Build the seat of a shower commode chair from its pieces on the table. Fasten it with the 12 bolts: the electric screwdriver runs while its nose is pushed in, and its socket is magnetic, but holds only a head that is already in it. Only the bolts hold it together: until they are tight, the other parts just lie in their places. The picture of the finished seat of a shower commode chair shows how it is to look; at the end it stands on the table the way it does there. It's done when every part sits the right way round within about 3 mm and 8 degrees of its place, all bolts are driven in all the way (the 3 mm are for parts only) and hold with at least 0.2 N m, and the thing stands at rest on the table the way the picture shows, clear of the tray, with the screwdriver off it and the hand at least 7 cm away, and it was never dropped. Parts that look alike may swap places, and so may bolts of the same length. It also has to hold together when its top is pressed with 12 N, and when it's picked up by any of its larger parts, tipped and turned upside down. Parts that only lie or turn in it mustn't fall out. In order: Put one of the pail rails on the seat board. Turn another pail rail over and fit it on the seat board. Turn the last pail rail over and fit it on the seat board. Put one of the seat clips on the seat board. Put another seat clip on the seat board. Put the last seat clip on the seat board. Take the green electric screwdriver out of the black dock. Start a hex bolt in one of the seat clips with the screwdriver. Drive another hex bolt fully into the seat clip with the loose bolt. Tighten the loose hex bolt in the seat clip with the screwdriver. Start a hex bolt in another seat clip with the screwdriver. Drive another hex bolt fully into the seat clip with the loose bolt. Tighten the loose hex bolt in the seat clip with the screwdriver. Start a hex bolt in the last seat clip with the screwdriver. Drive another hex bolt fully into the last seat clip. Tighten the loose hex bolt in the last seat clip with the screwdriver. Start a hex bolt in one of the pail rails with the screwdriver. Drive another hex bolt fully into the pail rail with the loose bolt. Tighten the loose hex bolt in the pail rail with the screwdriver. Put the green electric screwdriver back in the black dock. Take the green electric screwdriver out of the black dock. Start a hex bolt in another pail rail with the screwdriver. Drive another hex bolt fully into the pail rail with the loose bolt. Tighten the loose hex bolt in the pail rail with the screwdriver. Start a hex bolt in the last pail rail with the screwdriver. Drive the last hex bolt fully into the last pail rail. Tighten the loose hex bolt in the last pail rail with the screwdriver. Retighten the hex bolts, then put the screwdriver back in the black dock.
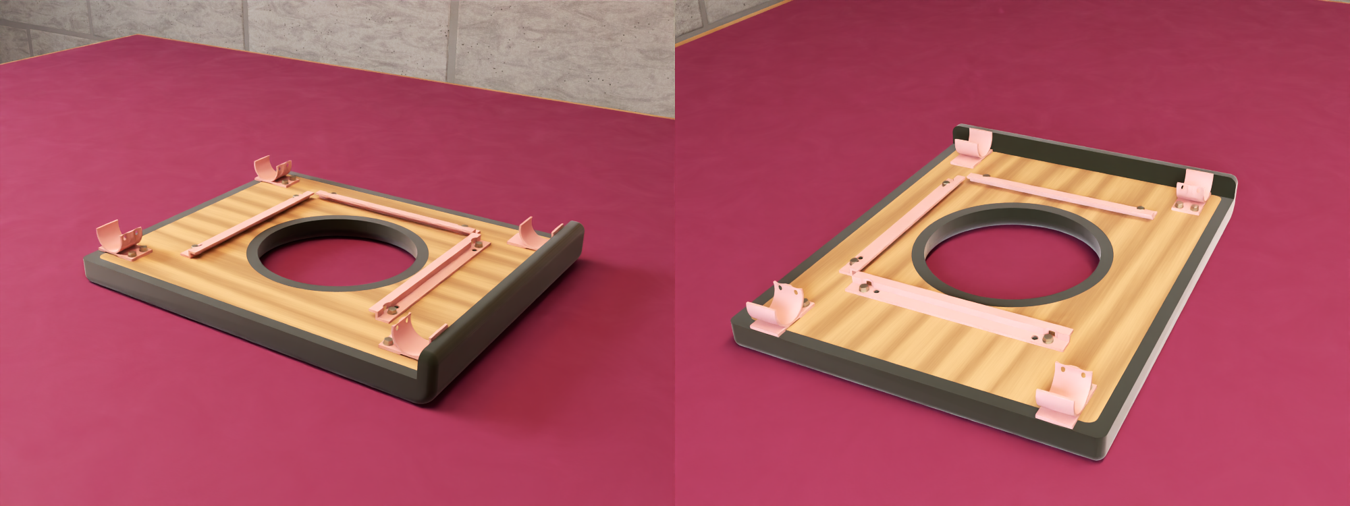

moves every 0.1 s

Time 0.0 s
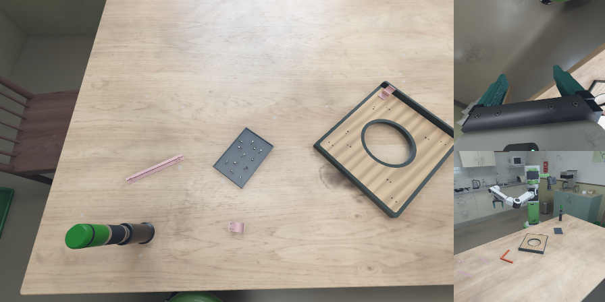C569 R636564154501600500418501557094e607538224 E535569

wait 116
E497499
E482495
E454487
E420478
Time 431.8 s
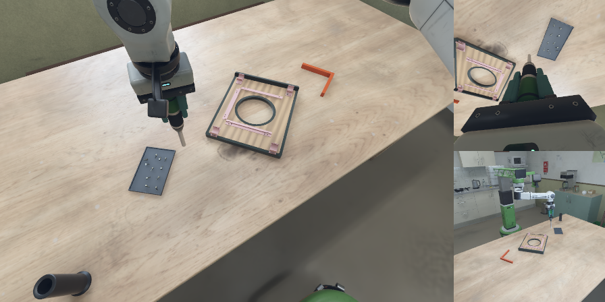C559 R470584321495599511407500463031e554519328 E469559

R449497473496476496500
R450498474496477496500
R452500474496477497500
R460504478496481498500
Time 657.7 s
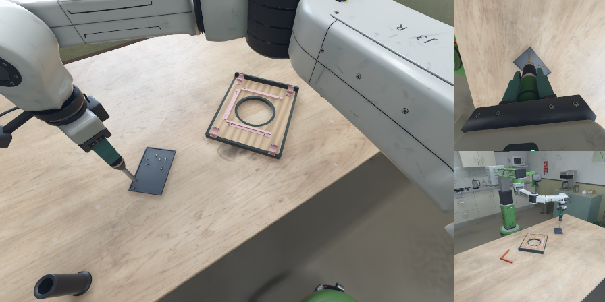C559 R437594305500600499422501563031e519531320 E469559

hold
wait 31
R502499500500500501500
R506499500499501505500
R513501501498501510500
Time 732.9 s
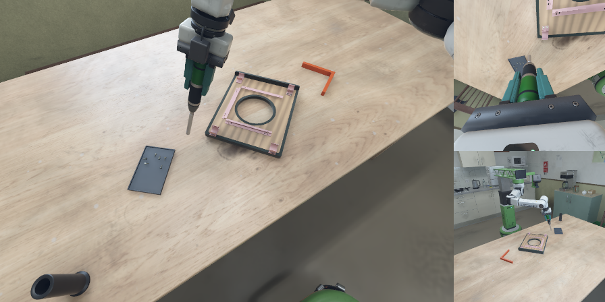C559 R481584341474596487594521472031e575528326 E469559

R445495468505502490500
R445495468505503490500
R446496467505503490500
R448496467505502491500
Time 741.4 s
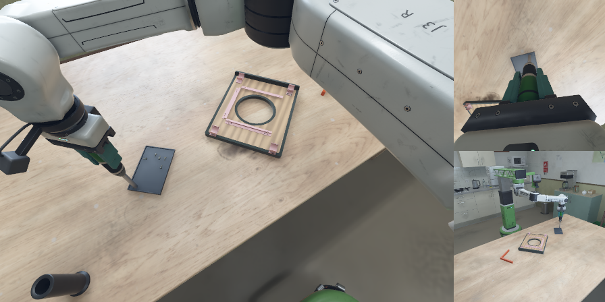C559 R437597302500600499402500522031e517527319 E469559

R493500497500500500500
R495500498
R497500499
R498497500
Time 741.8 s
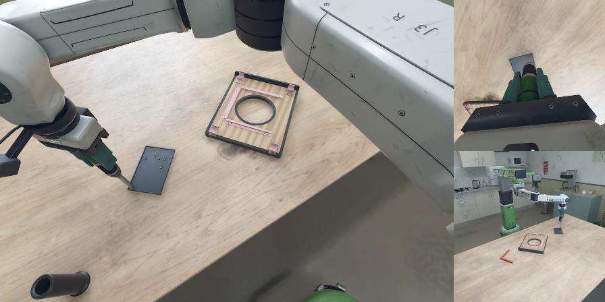C559 R435597301500600499402501522031e515527318 E469559

R500493501
R501489506
R502488511
R502490511
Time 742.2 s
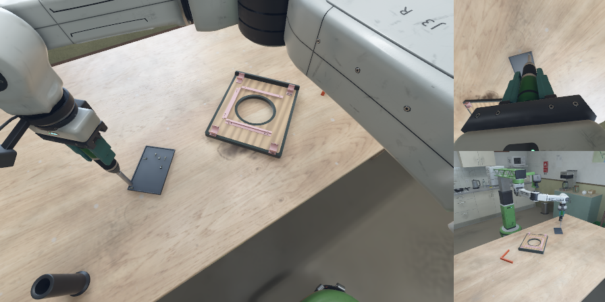C559 R435594303500600499402500522031e516525318 E469559

R502493508
R501496505
hold
hold
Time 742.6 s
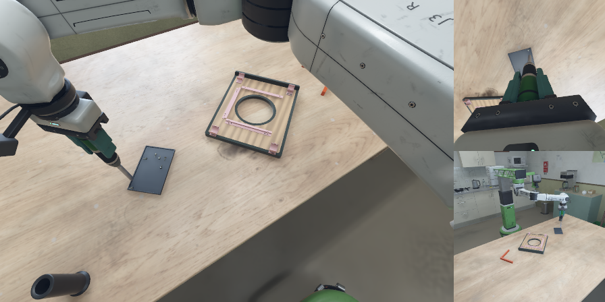C559 R435592306500600499402500522031e517525319 E469559

hold
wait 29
R502498500500501501500
R507499499499502505500
R514501500498505510500
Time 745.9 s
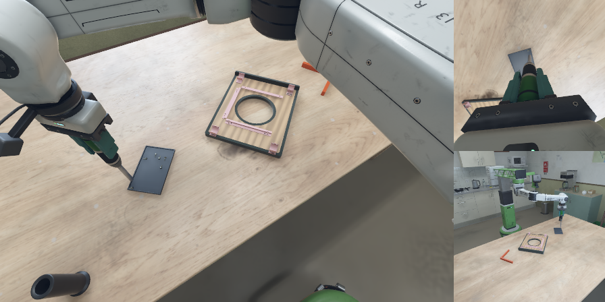C559 R437593305495600498403495524031e520525320 E469559

R525504502495510517500e558517520
R534508502493514523500
R541513503490516528500
R541516502487517530500
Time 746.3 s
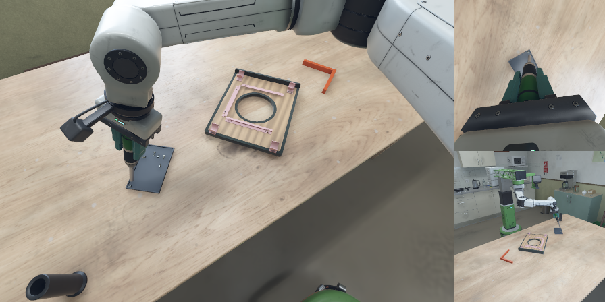C559 R451593307459591492417466545031e550530329 E469559

R540523501485516530500e602570479
R535527500484514529500
R529528499484512527500
R523527499485510524500
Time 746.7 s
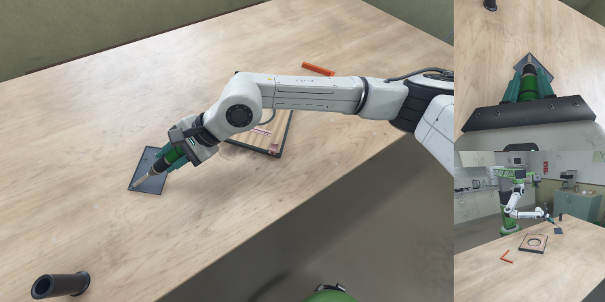C559 R465609307424564486446451569031e590567313 E469559

R515519499489507517500
R509515500493504510500
R504510500497502504500
R501506499
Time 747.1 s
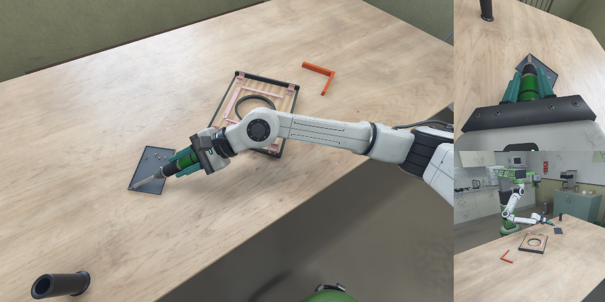C559 R469615307416552486457451576031e599583297 E469559

R499503498500500500500
hold
R498500499
R497499499
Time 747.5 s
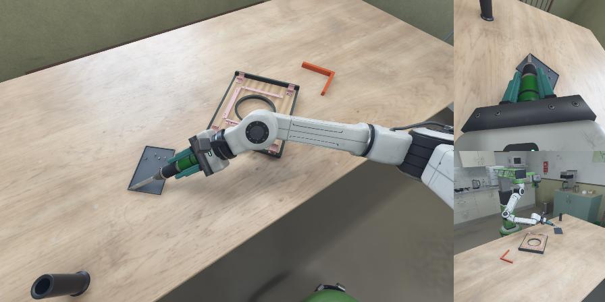C559 R468615306415551486458451576031e598583297 E469559

R496499499
R496499499499500500500
R496499498497501499500
R497499498493504499500
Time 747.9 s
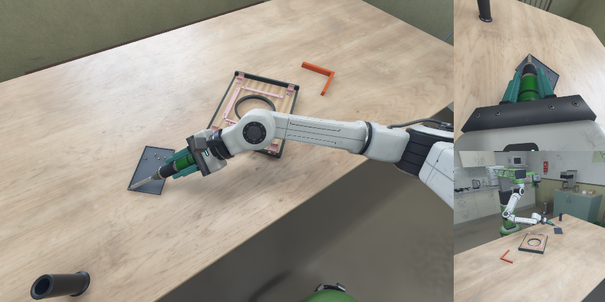C560 R465615305416552486458454578031e596583298 E469559

R497500498485509498500
R497500498478513497500
R498500498472516496500
R498500499469518495500
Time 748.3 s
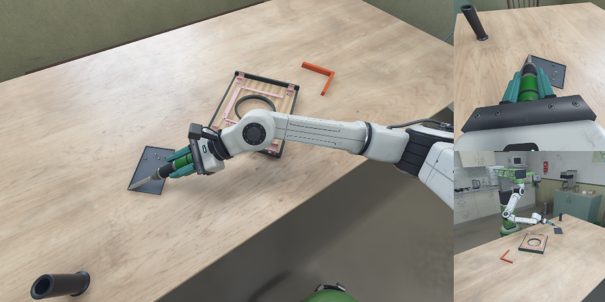C559 R466615306415551487476485596031e597583298 E469559

R498501499468519495500
R499501499468519495500e498504497
R499501498467519495500
R498501498467519495500
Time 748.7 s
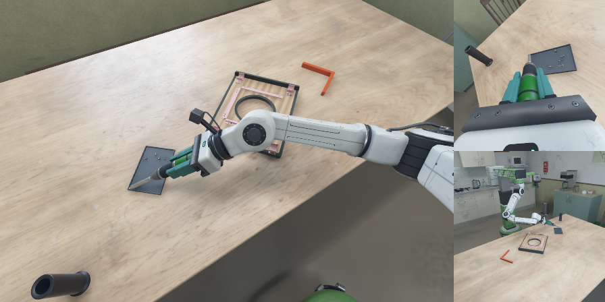C559 R466615306415551487504531595031e597584297 E469559

R498501498468519494500
R499501498468519494500
R499501499467519495500
R499501499467519495500e497506496
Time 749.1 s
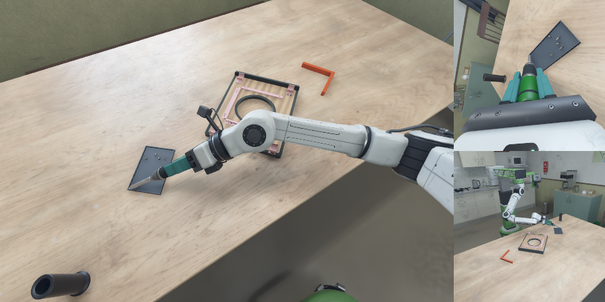C559 R466615306415551488531568566031e597585296 E469559

R499501499468519494500
R499501498468519494500
R498501498467519494500
R498500499468518494500
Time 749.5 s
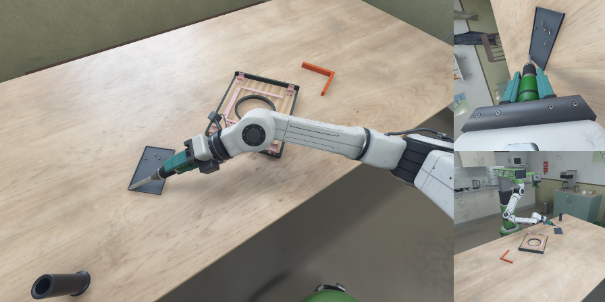C559 R466615307415552488550585518031e596586295 E469559

R498500499472516495500e495505497
R498499498477514496500
R498499498484509498500
R499498499491504499500
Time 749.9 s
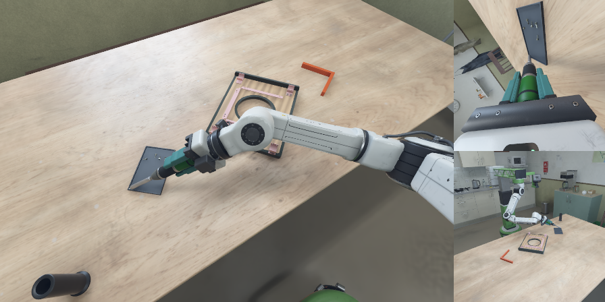C559 R466615307416553488554583485031e596588294 E469559

R500495499496501499500
R500490498499500496500
R496482496501500489500
R488475493502499482500e470462546
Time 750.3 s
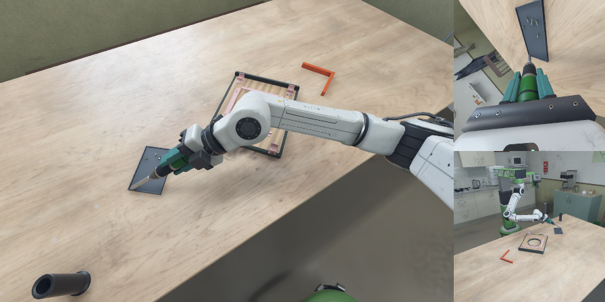C559 R465610305423563488564575484031e594582301 E469559

R478472492504499475500e444453554
R471470492505500471500
R466472491505501470500
R463475490505501470500
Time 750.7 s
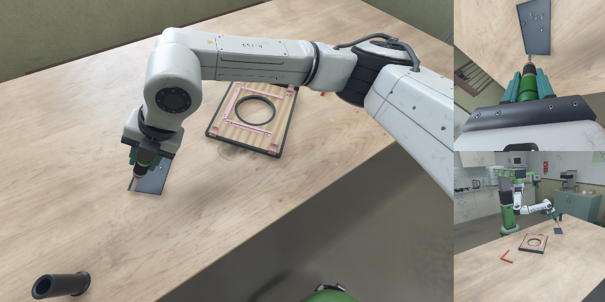C559 R453599302457590493590542488030e563558322 E469559

R461479489505500470500
R459484489506500471500
R464489490505500475500
R474493492503500483500
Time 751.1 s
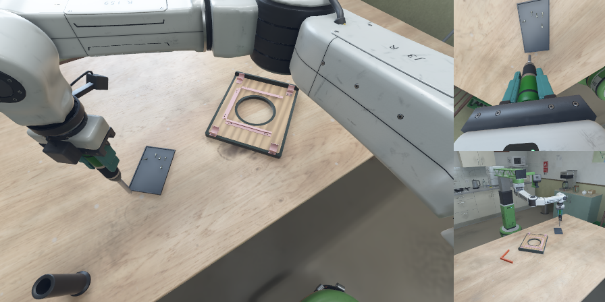C559 R437593298496600500599504490031e522538320 E469559

R486497496502500491500
R495499499
hold
hold
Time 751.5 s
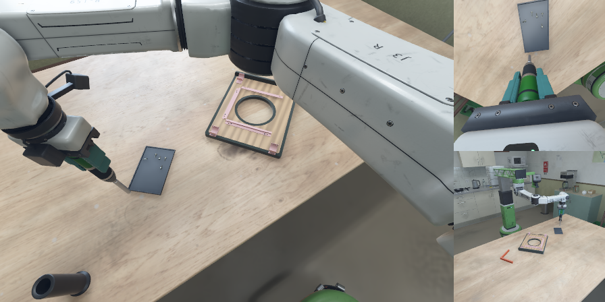C559 R435593297501600501599499490031e514536317 E469559

hold
hold
hold
hold
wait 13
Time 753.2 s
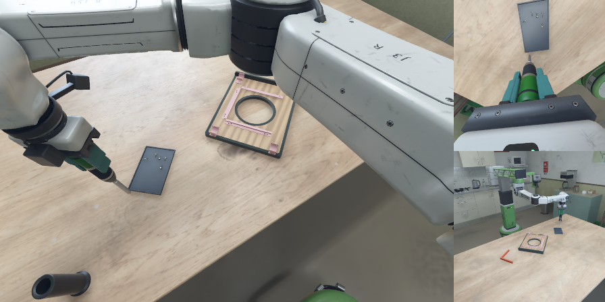C559 R435593297501600501599499490031e514536317 E469559

hold
hold
hold
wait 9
R500497500
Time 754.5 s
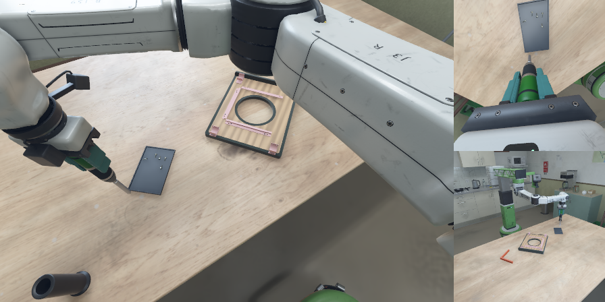C559 R435593297501600501599499490031e514536317 E469559

R500494500
R499488499
R499480500
R502474502
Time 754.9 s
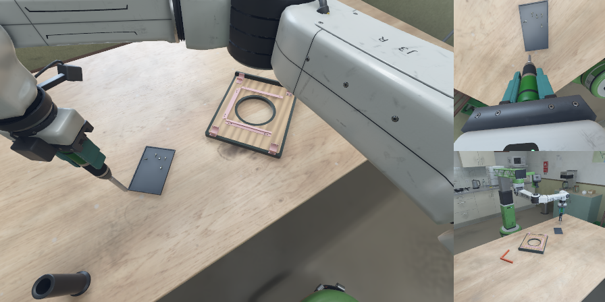C559 R435587297501600501599499490031e514533317 E469559

R509476507500499500500
R517482513
R529490523500498500500
R538496530500497500500
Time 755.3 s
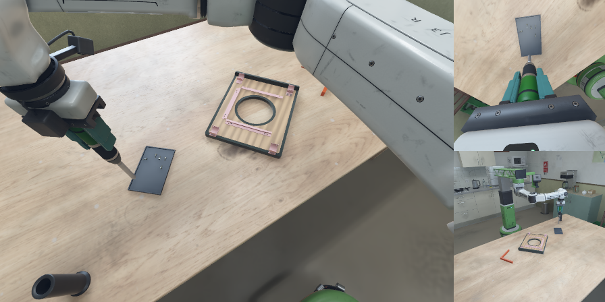C559 R444581304500600501600500492031e521529321 E469559

R543499534
R544499534500498499500
R544499535500497499500
R543498535500497500500
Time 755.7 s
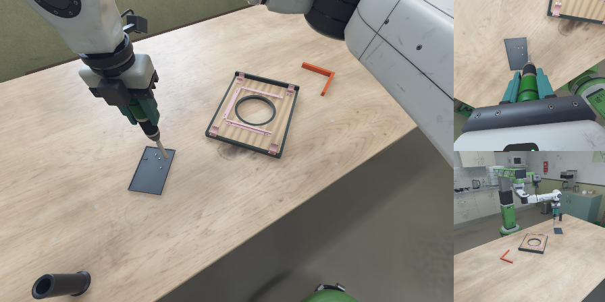C559 R463581319501600501600500496031e541529327 E469559

R544499536500497500500e546504505
R545499536500497500500
R544500535500497500500
R544500534500497500500
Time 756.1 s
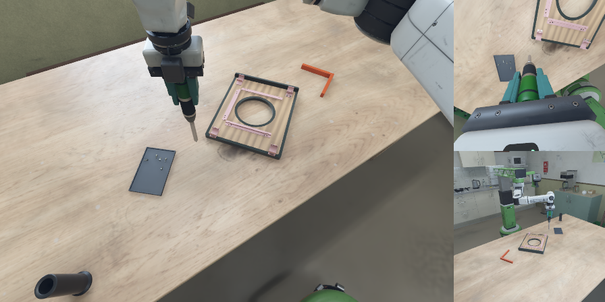C559 R481583334500600501600500501031e561532328 E469559

R544498534500497500500
R544497534500498500500
R544497534500498499500
R544498534500497499500
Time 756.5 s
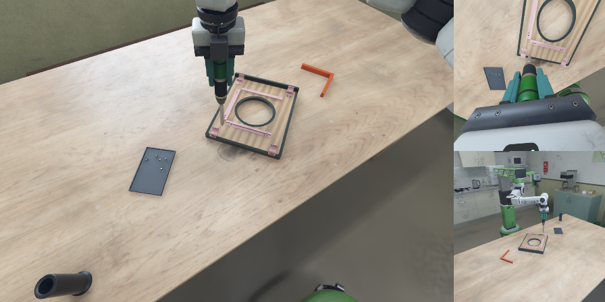C559 R500583349500600501600500505031e577531326 E469559

R544498535500497500500e530501493
R544498535500497500500
R545498534500497500500
R545497534501498500500
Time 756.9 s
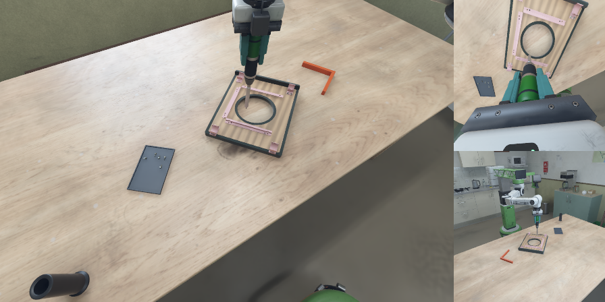C559 R518578364500600500600500510031e587526324 E469559

R545501534501498500500
R545501534500497500500
R545500534500497500500
R542498532501497500500
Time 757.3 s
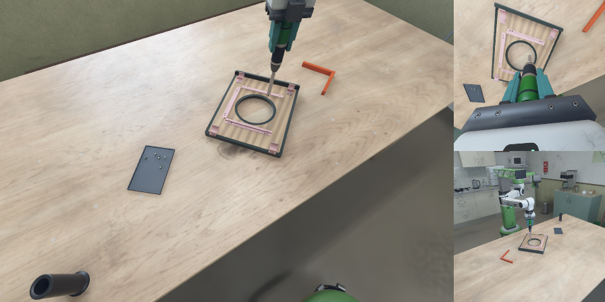C559 R537578379499600500599501513031e595526321 E469559

R536500528501498499500
R528503522
R518510514500499500500
R509513507
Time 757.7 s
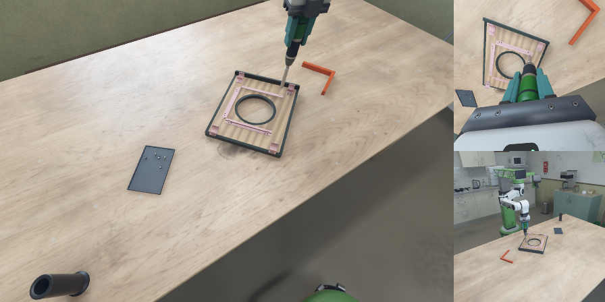C559 R547581387500600500599500516031e596526320 E469559

R503509502
hold
hold
hold
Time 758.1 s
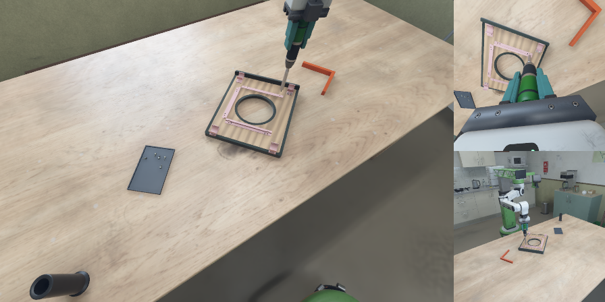C559 R548583388500600501599500516031e596527320 E469559

hold
hold
hold
hold
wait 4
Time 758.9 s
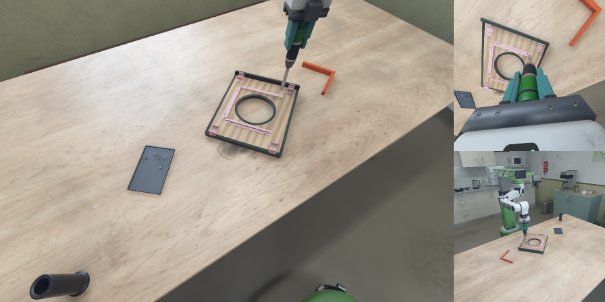C559 R548583388500600501599500516031e596527320 E469559

hold
hold
hold
hold
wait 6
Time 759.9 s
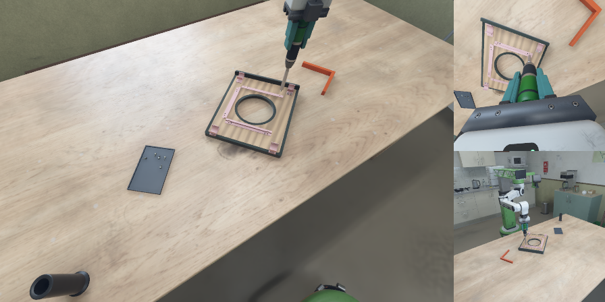C559 R548583388500600501599500516031e596528320 E469559

hold
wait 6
R500499500
hold
R500501500
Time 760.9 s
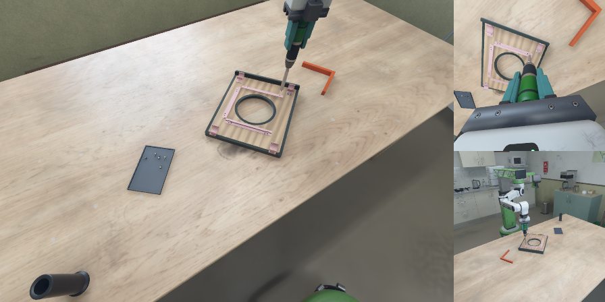C559 R548583388500600501599500516031e596528320 E469559

R500503500
R500504500
R500504500
R500504500
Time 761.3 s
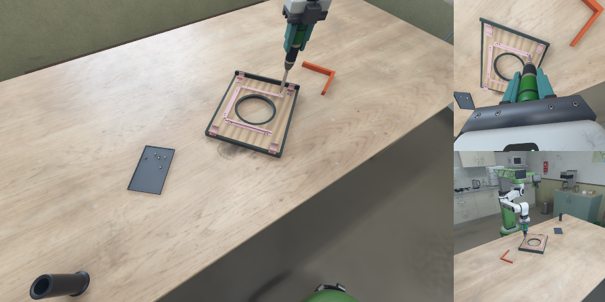C559 R547585388500600501599500516031e596529320 E469559

R501504499
R500504499
R500504500
R500504500
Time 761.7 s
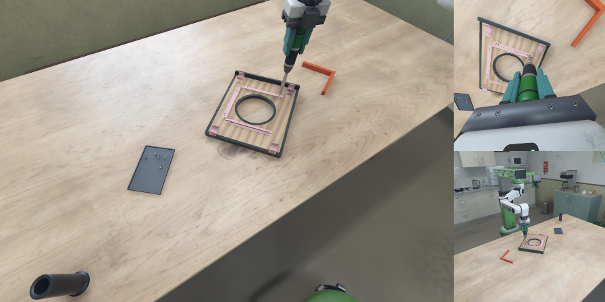C559 R547587388500600501599500516031e596530320 E469559

R500505500
R500504500
R500504500
hold
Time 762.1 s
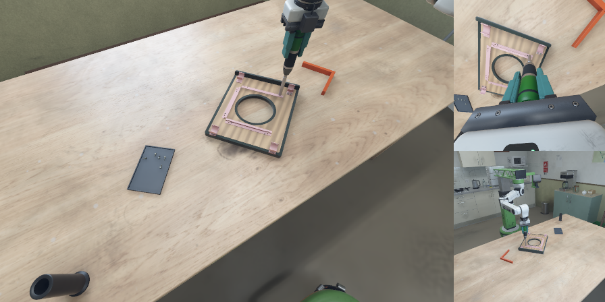C559 R548589388500600501599500516031e596531320 E469559

R500499500
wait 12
R501500501
hold
R499500498
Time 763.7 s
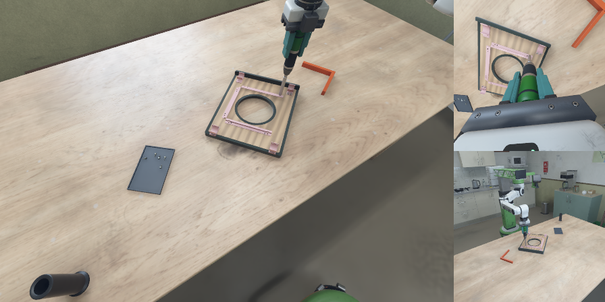C559 R548590388499600500599501516031e595531320 E469559

R499499496
R501499498
R503499501
R500499501
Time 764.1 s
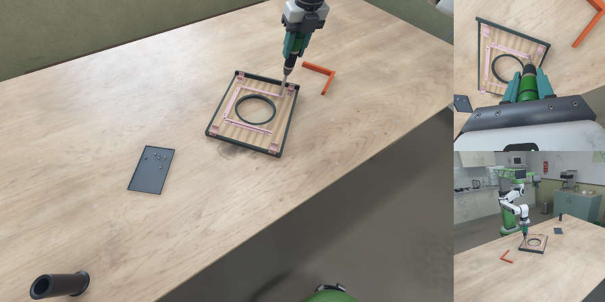C559 R548590388499600501599501516031e596531320 E469559

R497499500
R499500498
R502500497
hold
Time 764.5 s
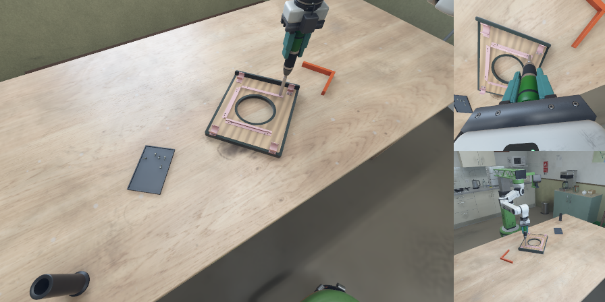C559 R548590388499600502599500516031e597531320 E469559

R501502499
R499503500
R499504500
R500505500
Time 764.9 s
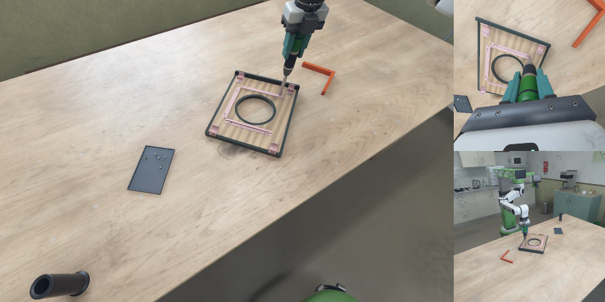C559 R548590388500600501599500516031e596531320 E469559

hold
hold
R500503500
hold
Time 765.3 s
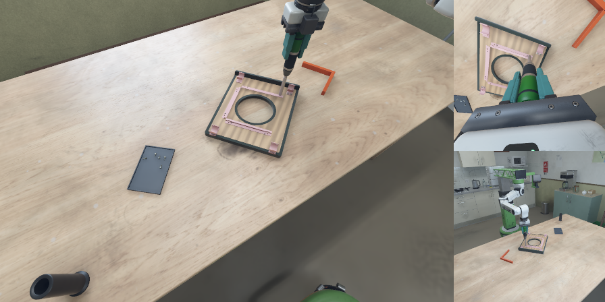C559 R548590388499600501599500516031e596531320 E469559

hold
hold
hold
hold
